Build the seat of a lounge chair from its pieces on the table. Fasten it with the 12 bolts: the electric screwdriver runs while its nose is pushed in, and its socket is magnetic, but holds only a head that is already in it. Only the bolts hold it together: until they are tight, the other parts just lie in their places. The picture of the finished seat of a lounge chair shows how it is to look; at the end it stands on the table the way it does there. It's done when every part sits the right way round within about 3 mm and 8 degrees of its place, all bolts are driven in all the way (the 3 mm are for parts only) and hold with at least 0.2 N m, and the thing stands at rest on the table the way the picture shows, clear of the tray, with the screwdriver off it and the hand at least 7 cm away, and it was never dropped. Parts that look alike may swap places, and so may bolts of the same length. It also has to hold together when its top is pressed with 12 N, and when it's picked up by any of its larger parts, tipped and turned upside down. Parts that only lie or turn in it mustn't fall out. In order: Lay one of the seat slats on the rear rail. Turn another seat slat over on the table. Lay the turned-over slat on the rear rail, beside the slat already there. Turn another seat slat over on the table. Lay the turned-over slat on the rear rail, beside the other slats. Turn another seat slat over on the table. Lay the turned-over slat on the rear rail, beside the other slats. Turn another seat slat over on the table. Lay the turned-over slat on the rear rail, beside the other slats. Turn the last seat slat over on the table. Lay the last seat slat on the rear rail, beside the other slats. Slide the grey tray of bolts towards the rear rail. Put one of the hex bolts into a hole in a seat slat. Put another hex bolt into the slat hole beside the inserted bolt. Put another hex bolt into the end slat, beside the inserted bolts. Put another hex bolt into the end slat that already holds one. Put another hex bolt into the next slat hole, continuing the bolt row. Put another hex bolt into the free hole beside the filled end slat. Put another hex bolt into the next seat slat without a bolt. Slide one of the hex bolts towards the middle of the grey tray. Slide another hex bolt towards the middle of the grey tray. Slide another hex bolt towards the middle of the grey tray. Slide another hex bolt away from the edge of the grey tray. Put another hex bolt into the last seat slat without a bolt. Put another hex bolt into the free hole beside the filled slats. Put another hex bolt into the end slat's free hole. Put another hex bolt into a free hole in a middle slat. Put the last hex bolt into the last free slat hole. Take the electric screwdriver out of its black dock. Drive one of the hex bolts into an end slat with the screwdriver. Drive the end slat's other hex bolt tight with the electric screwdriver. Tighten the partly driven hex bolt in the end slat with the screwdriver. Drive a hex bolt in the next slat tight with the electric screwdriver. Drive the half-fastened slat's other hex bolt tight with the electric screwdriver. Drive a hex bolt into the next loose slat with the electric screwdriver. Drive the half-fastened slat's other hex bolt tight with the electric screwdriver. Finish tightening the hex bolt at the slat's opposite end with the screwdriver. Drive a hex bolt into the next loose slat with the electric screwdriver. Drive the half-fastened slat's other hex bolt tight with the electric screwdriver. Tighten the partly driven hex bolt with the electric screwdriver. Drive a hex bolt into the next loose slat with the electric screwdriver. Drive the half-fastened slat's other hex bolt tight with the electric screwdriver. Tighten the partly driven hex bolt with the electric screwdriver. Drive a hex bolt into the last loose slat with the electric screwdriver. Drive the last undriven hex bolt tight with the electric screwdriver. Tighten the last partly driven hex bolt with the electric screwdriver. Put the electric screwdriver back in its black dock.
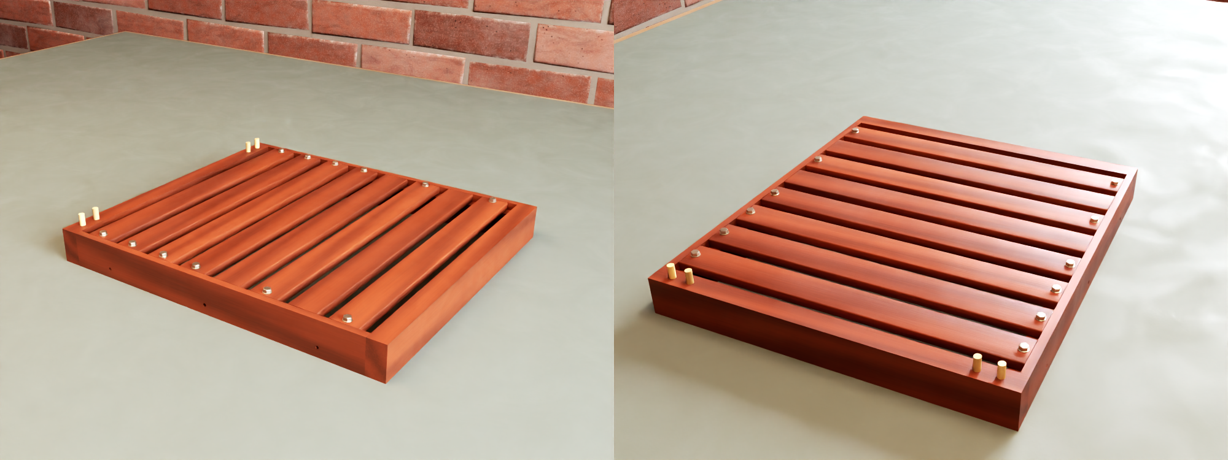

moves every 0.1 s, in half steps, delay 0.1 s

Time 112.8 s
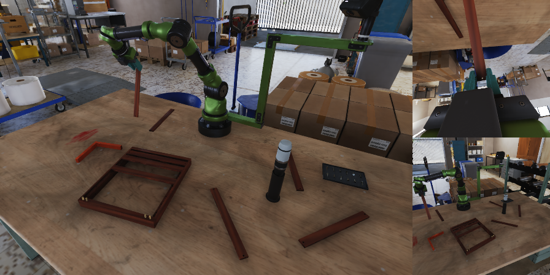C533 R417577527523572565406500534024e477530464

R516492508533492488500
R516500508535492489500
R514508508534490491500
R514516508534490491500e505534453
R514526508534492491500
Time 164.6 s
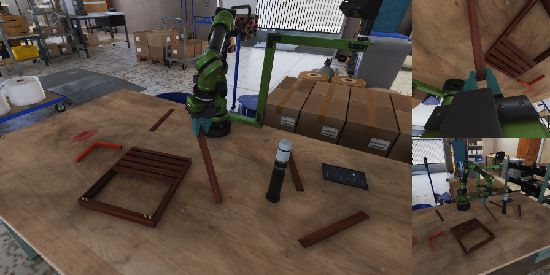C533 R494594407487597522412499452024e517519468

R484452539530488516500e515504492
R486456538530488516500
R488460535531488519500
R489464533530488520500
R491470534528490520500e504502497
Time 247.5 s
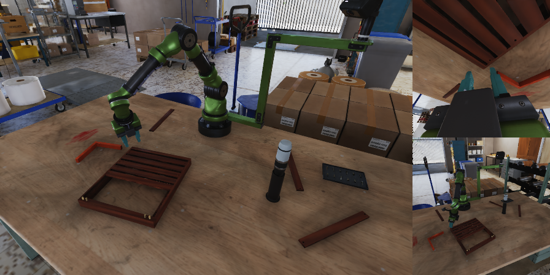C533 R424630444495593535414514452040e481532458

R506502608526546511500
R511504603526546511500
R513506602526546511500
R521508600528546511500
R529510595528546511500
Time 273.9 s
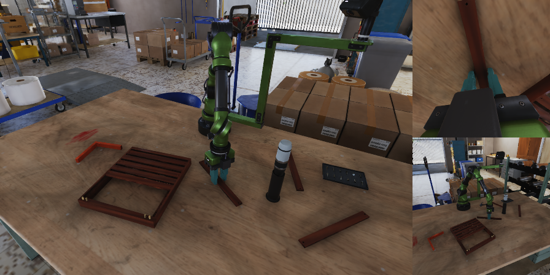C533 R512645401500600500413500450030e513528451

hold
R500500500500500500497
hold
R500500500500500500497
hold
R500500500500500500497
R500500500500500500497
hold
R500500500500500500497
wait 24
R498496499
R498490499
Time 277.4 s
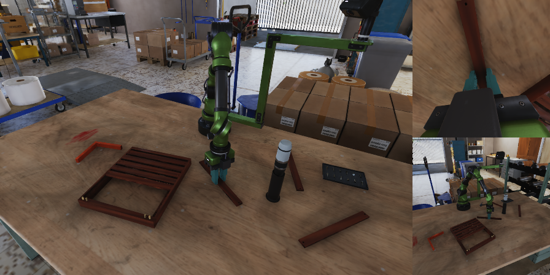C533 R512645401500600500413500450024e513528451

R499480497
R501468498
R493458496500498500500
R482454491500494500500
R466454484500488500500
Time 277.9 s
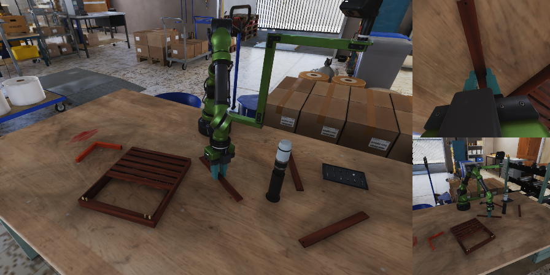C533 R511638400500600500413500450024e512526455

R449456477500482500500
R433462469501476498500
R420466464501472498500
R410472465500472500500
R405474470498472499500
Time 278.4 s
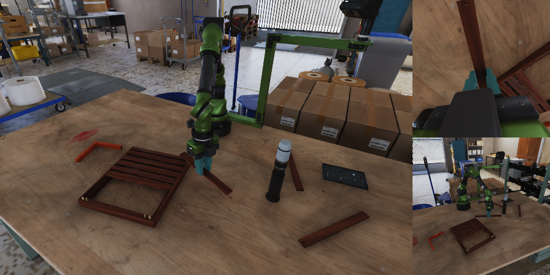C533 R495627393501600500424501434024e505525456

R402480475499472497500e465518481
R401486481498472499500
R401492486498472499500
R401496490498472499500
R400500492498472499500
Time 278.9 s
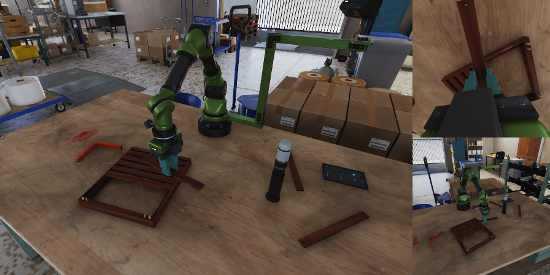C533 R468622386503600500445502417024e494531451

R401502495497474501500
R410506499497476501500
R423508500498480499500
R444508502498486499500
R466504504499492502500
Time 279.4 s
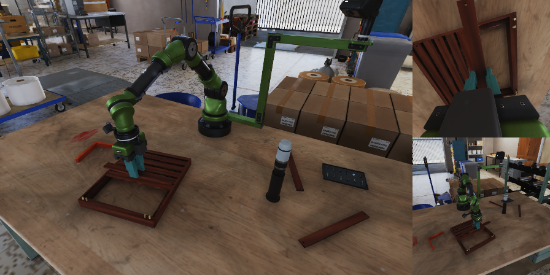C533 R443623385504600499466501406024e480540448

R483502502499496502500
hold
hold
hold
hold
hold
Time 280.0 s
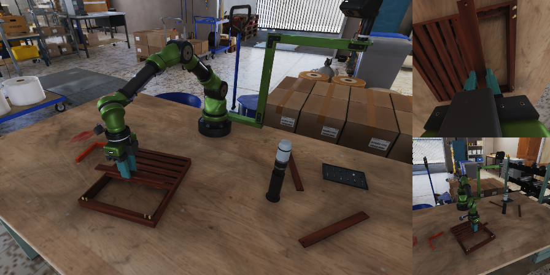C533 R438623386504600499470500405024e477541447

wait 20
R499502502
R502512501
R504524502
R503540499
R501550498
R501544498
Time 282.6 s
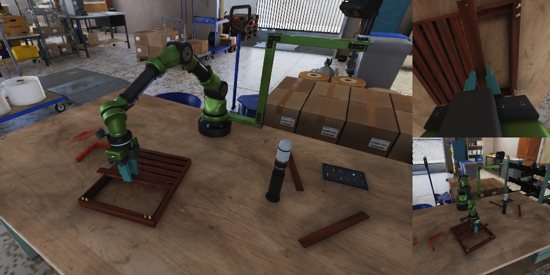C533 R438629386504600499470500405024e477543447

R502532501
R501522503
R499514502
R497506501
R496504500
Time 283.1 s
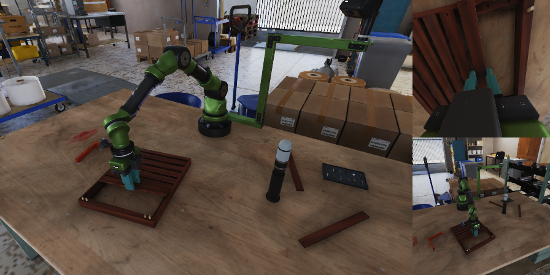C533 R438637386504600499470500405024e475546445

R497504501501500503500
R498502499
R498502499501500503500
R497504501502500505500
hold
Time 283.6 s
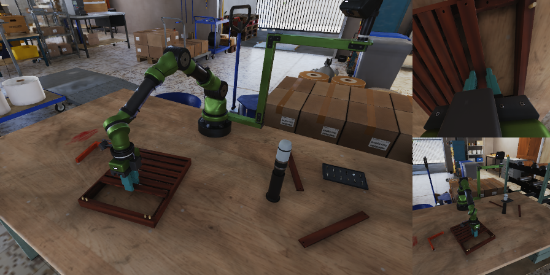C533 R438638386502600499470500405024e475546444

R499500502
hold
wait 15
R500500500500500500506
hold
hold
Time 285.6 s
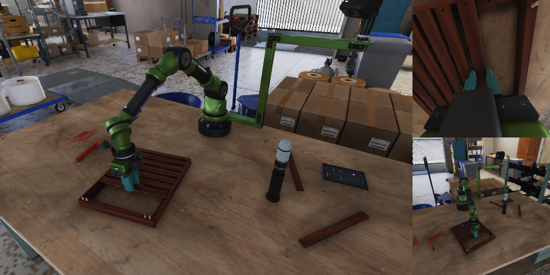C533 R438639386501600500470500405024e476546444

hold
R500500500
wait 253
R500496500
R500490500
R503480499
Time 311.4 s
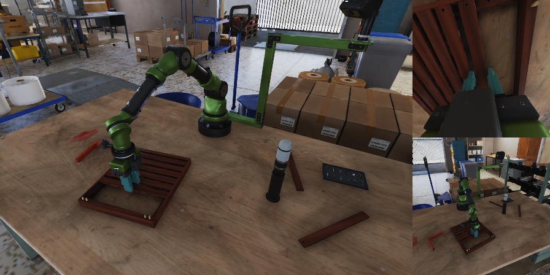C533 R438638387501600500470500405030e476546444

R507472499500498500500
R507478499e499490511
R504492500e483498516
Re472504519
Re467506519
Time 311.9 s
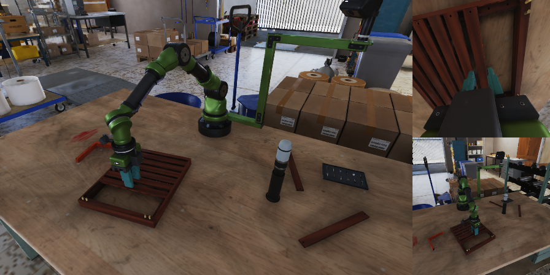C533 R439633386500600500471500404030e475543447

Re467508519
Re467510519
Re467512519
Re467514519
Re467516519
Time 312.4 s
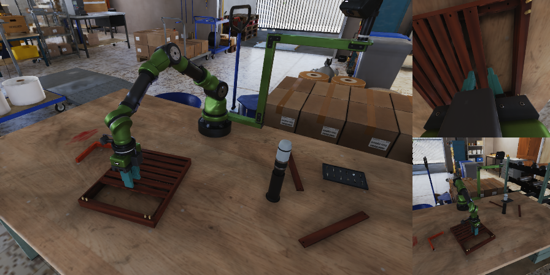C533 R439633386500600500471500404030e466546453

R500500500500500500510e468518517
R517490502502496501500e484502517
R541478504501492503500
R567472506500486504500
R586474509500482504500
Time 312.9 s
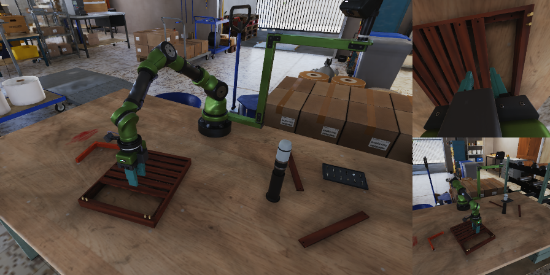C533 R445630387499600500475500403040e462546457

R595476512500480504500
R600478517502478505500
R600478521502478505500
R600480526500478504500
R599484530500476504500
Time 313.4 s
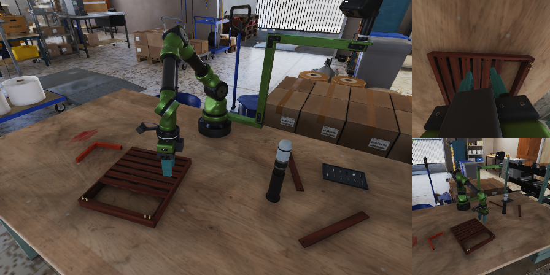C533 R472624392493600500495499400040e473534462

R600488533500476504500e538470518
R597490536500474504500
R592490540502474505500
R590492544499472506500
R589496545499470506500
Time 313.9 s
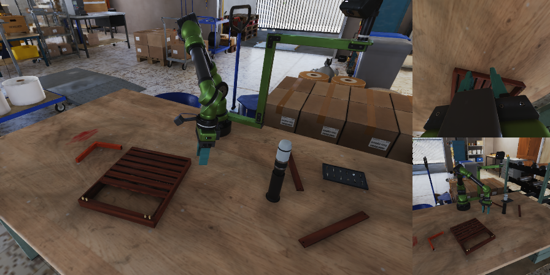C533 R499621402488599497520499402040e485525467

R591500546499470506500
R593500547497470505500
R592498549496466507500
R593496550496464507500
R593500547496462507500
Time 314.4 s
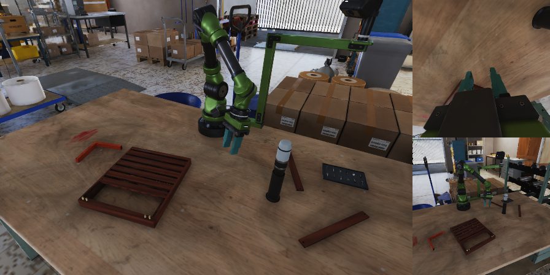C533 R524620415483598489549499413040e499518474

R589506545496462507500
R590510544494460506500e520502484
R592514540494460506500
R593518538493460505500
R591522537493462505500
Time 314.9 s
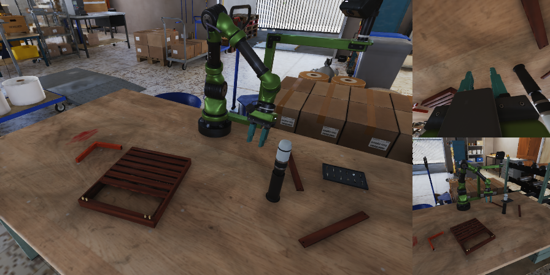C533 R550623428482596477578500437040e507518473

R589524536493462505500
R591522537491462504500
R591524542492464502500
R587526549494466503500
R580526550495470502500e567534463
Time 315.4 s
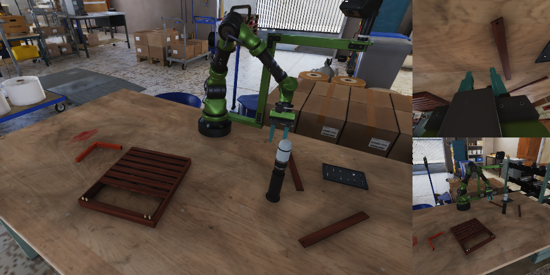C533 R575629439488593464595500469040e521524460

R569526544493474501500e560540464
R554522531496480500500
R535514519498488499500e531524480
R519506508498494499500
hold
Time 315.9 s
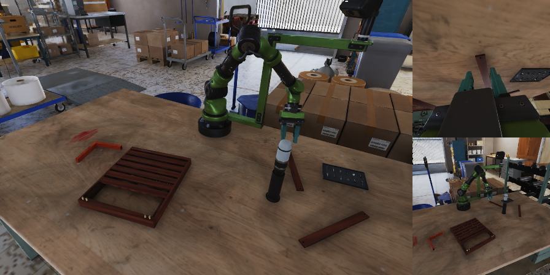C533 R590635448494591458599500487040e536533452

R502500501
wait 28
R500500500500500500497
R500506500500500500508
R499514502
R501526503
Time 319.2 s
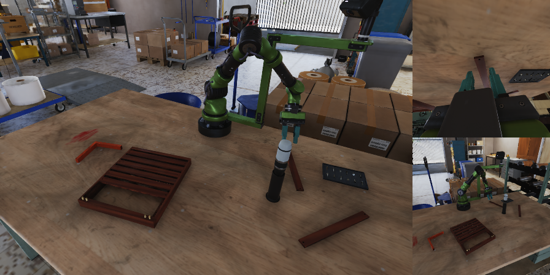C533 R591636448495591458599500488037e537533451

R499534502e517526477
R499532502500500500497e513530471
R498526499
R500518500e506516485
R500510500500500500496
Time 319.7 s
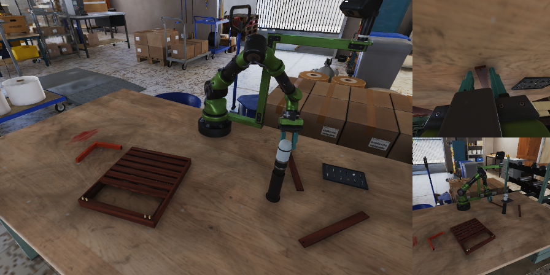C533 R591644448495591458599500487035e541539446

R500504500
hold
hold
R500500500500500500497
R500500500500500500496
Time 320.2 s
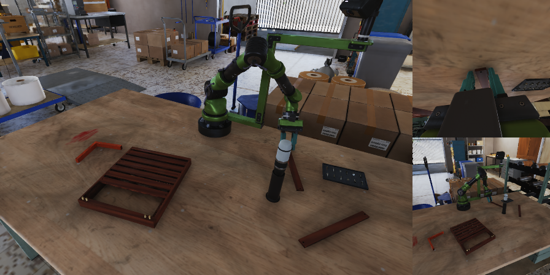C533 R591644448495591458599500487031e542541445

hold
R500500500500500500497
hold
R500500500500500500497
hold
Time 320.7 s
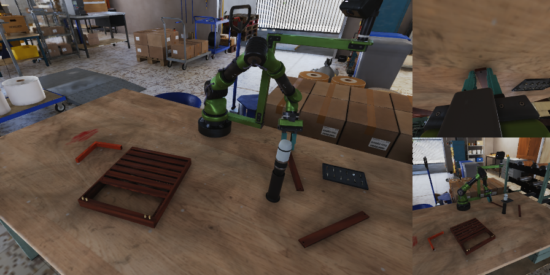C533 R591644448495591458599500487024e542541445

R500500500500500500497
hold
hold
R500500500500500500496
R500500500500500500508
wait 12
R500498500
R498494499
R498488499
R498476499502500501500
R498464499504500500500
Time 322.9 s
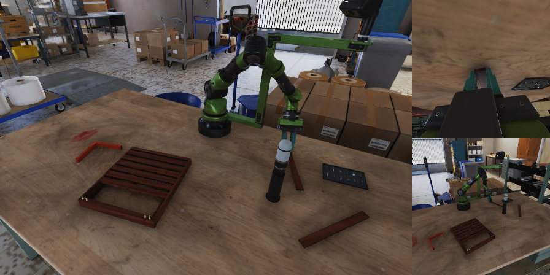C533 R590643448495591458599500487024e541540446

R497454496508504498500
R495444493513510498500
R491438486520514497500e437480498
R489432483525516495500
R484430483529518493500
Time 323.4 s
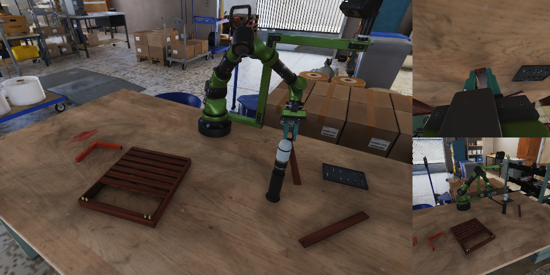C533 R589629446494595469598500481024e529533447

R482430483529518493500
R482432483530518491500
R479434484530518491500e438506492
R477438483528520490500
R477440483529520488500
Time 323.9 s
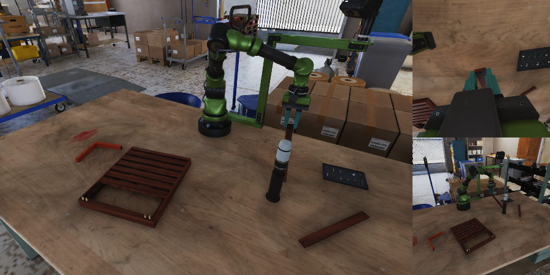C533 R584610442500600497593499464024e509531447

R477442483529518488500
R480442482527518487500
R482444483526518485500
R479448484526518485500
R478454486525518484500e452524492
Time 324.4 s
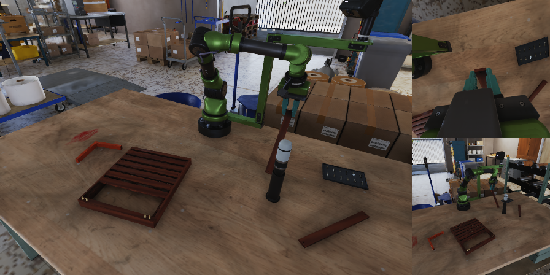C533 R578593437515596523585499448024e495534446

R477456488526520482500
R477460488526520482500
R478466486524518481500
R478472486522518480500
R480476487521518477500
